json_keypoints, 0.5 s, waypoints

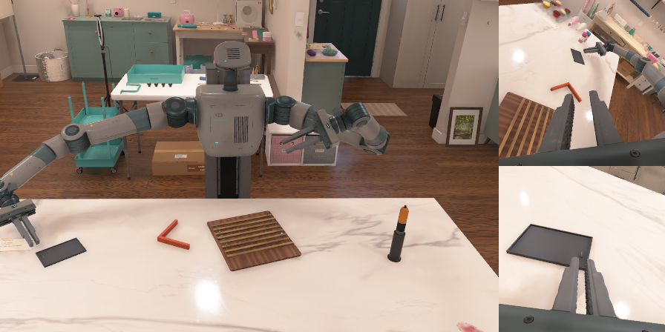R 562 -746 797, 68 56 -47, 64 -77 0, 11. L 563 155 1149, -1 -91 -42, -70 -29 65, 24. Base. Camera 1933 -155 1775, -88 12 -45, 12 99 3
{"right": {"points": [480.0, -813.5, 853.0, 551.8, -733.9, 797.0, 571.4, -757.5, 796.9]}, "left": {"points": [564.0, 263.8, 1199.6, 547.2, 148.5, 1163.5, 578.4, 161.5, 1134.7]}, "base": [0.0, 0.0, 0.000]}

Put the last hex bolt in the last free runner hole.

{"right": {"points": [511.5, -772.8, 840.7, 588.2, -698.1, 784.4, 606.3, -722.9, 784.5]}, "left": {"points": [564.2, 264.0, 1199.0, 547.4, 148.5, 1163.4, 578.6, 161.4, 1134.5]}, "base": [0.0, 0.1, 0.000]}
